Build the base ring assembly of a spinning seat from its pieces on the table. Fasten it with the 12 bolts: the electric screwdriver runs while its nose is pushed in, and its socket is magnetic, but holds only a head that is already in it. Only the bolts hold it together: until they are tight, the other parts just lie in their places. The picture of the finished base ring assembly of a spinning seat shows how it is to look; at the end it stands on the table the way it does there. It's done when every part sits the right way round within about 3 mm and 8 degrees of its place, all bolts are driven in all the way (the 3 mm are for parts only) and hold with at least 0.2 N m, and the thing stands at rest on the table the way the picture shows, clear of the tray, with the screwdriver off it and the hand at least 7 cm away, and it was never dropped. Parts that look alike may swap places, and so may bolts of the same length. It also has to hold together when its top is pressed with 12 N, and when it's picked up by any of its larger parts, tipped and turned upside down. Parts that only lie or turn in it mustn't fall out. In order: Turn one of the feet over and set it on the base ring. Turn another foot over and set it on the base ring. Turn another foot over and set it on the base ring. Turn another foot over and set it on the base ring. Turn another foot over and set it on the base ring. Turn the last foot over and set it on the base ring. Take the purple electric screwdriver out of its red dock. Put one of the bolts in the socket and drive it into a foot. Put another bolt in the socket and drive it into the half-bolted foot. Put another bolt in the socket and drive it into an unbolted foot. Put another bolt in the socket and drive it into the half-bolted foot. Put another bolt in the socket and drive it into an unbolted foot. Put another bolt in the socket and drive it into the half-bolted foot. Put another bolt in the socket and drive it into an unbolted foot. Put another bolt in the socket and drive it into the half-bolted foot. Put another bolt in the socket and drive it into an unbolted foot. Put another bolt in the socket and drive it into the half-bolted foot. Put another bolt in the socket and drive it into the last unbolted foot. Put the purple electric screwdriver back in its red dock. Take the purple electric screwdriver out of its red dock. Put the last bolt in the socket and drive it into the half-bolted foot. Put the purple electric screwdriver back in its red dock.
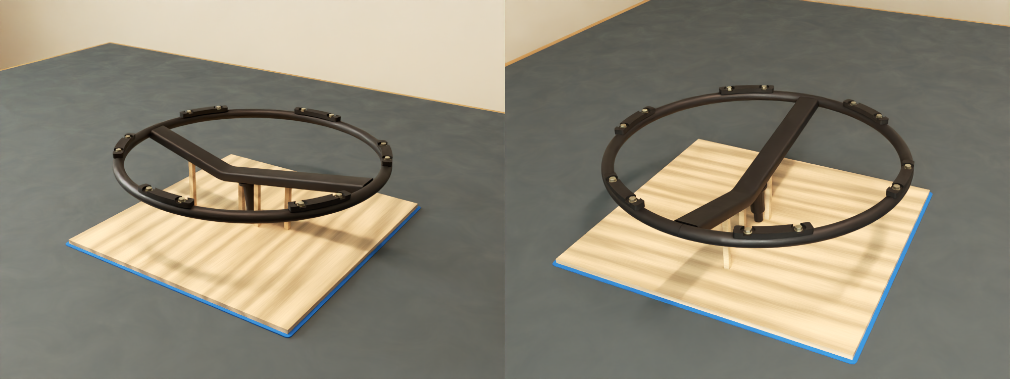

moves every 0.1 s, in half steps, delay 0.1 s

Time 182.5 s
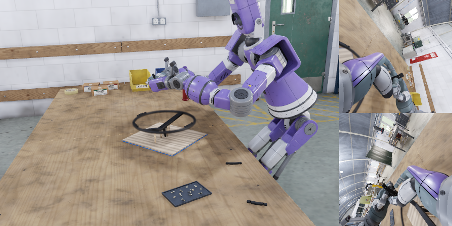C519 R478597657515490402407531483017t515524624i515570625m507543574r490540566e550627747 L476593657484500599592463515000t518466606i519444608m507456566r490458559e568602573

hold
hold
R500500500
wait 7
Lt501496498
hold
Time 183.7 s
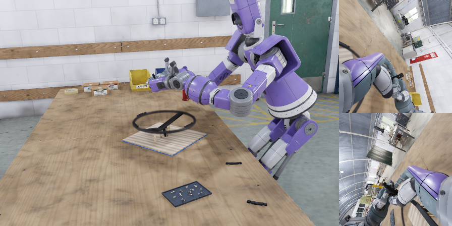C519 R478597656515490402406531483017t515524624i515570625m507543574r490540566e550627747 L476593657484500599592463515000t518465606i519444608m507456566r490458559e568602573

hold
hold
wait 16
R497500503
Rt500504500i500497500
hold
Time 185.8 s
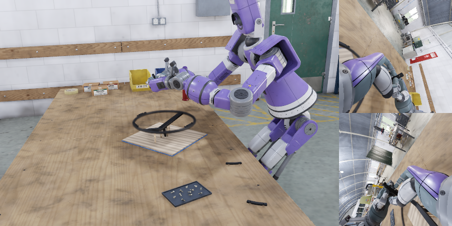C519 R478597657515490402407531483016t515525624i516569625m507543574r490540566e550627747 L476593657484500599592463515000t518465606i519444608m507456566r490458559e568602573

Rt500504500
Rt499503500i499497500
Rt499503500
Rt500503500i500497500
Rt500503500i500496500
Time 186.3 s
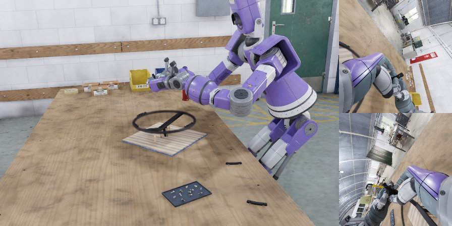C519 R478597657515490402406531483008t515531624i515565625m507543574r490540566e550627747 L476593657484500599592463515000t518465606i519444608m507456566r490458559e568602573

Rt500503500
Rt500503500i500496500
Rt500503500i500496500
Rt500503500i500496500
Rt500499500i500496500
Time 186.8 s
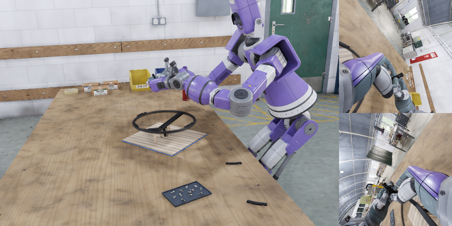C519 R478597656515490402406531483002t515534624i516559625m507543574r490540566e550627747 L476593657484500599592463515000t518465606i519444608m507456566r490458559e568602573

Ri500496500
Rt500501500i500499500 Lt500497499
Rt501506499i501496499m500500498r500500498
Rm500500497r500500497 Lt500497499
Rt500506498i501495498m500500497r500500497
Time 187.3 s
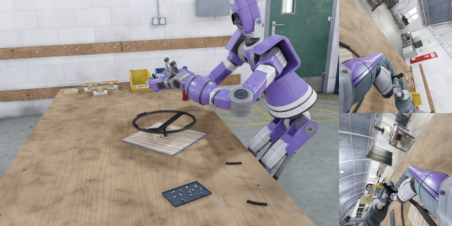C519 R478597657515490402406531483001t515535624i516557626m507543572r490540564e550627747 L476593657484500599592463515000t518465606i519444608m507456566r490458559e568602573

Rt500505499m500500497r500500497
Rm500500497
Rm500500497r500501498
Rr500501498
hold
hold
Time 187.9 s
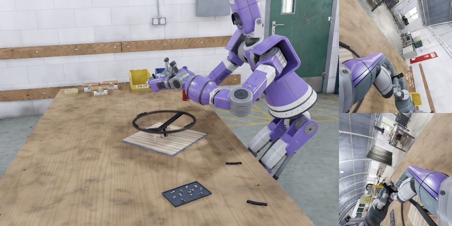C519 R478597656515490402406531483000t515535625i516557625m507544568r490541560e550627747 L476593657484500599592463515000t518465606i519444608m507456566r490458559e568602573

Li500502499
Rm500500499 Lt500499500i500501500
Lt500501500i500499500
Lt500502500
Lt500503500i500497500
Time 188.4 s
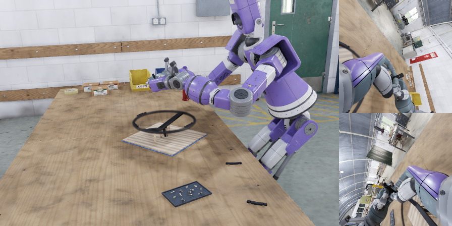C519 R478597656515490402406531483000t515535625i516557625m507544567r490541560e550627747 L476593657484500599592463515001t518466606i519444608m507456566r490458559e568602573

Lt500506501i499493500m500500502r500501502
Lt500507501i499490499m500501505r500501504
Rt501506498 Lt500504500m500500505r500501505
Li499496500m500500505r500500504
Ri500496499 Lr500500503
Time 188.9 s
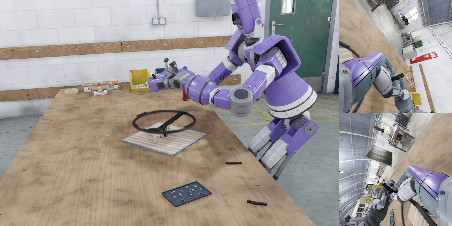C519 R478597656515490402406531483000t515535624i516557625m507544567r490541560e550627747 L476593657484500599592463515013t518473607i518434607m507456571r490460563e568602573

Rt501505499
hold
Lm500500501
hold
hold
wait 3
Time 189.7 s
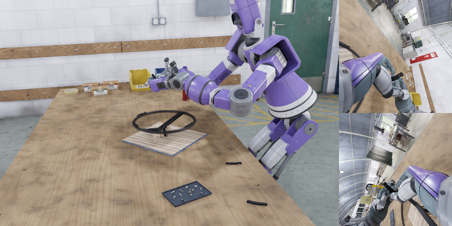C519 R478597656515490402406531483000t515536624i516558625m507544567r490541560e550627747 L476593657484500599592463515013t518473607i517433608m507456574r490460566e568602573

hold
Rt500504499
hold
Ri501494498
R498500509e499494510 L501500493
R496500520 L503500481
R494504534505496507500t500505498i500496499 L507500458496500502500
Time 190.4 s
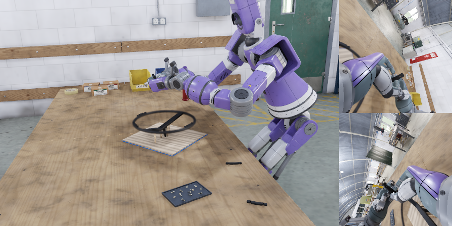C519 R477597658515490402406531483000t515535625i516557625m507544567r490541560e550626748 L476593655484500599592463515013t518473607i517433608m507456574r490460566e569601572

R493512544514486518500 L514498432489504504500
R497514540522476533500i501495499 L525494420472510507500
R504514522528468544500 L535490424453516514500
R510516506533464547500 L544488438440520519500
R511514502536462550500 L547488440437522520500
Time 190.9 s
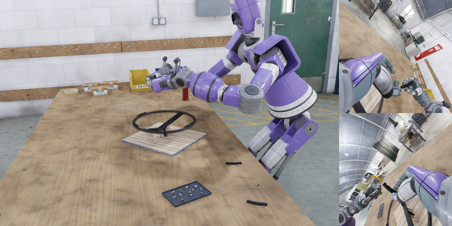C519 R478602666534516408406509467000t515535624i516558626m507544567r490541560e546621752 L484593638492528596596476515013t518473607i517433608m507456574r490460566e577594564

R511514502536462553500t501505499 L550488440434524517500
R511516499536462553500 L550486440433522516500
R511518499537462551500 L552486441430522516500e524446476
R513516498536462550500 L552490444431520514500
R515516498536462550500 L552494444433520510500
